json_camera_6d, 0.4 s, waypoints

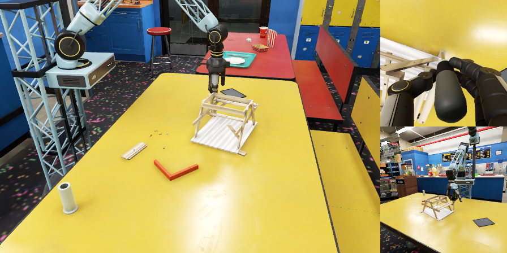R 131 -191 1504, 1 85 53, 16 -53 83, 23, tips 0 -21 175, 30 19 177, 0 25 178, -30 95 176. Base. Camera 729, -1 -87 -49
{"arm": {"position": [0.131, -0.191, 1.504], "rotation": [-0.986, -0.075, 0.146, 0.163, -0.527, 0.834], "gripper": 0.023, "thumb": [0.000, -0.021, 0.175], "index": [0.030, 0.019, 0.177], "middle": [0.000, 0.025, 0.178], "ring": [-0.030, 0.095, 0.176]}, "base": [0.000, 0.000, 0.000]}

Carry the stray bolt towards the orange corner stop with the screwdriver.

{"arm": {"position": [0.131, -0.196, 1.509], "rotation": [-0.904, 0.214, -0.371, -0.428, -0.486, 0.762], "gripper": 0.009, "thumb": [0.000, 0.002, 0.165], "index": [0.030, -0.002, 0.168], "middle": [0.000, 0.007, 0.172], "ring": [-0.030, 0.095, 0.176]}, "base": [0.000, 0.000, 0.000]}
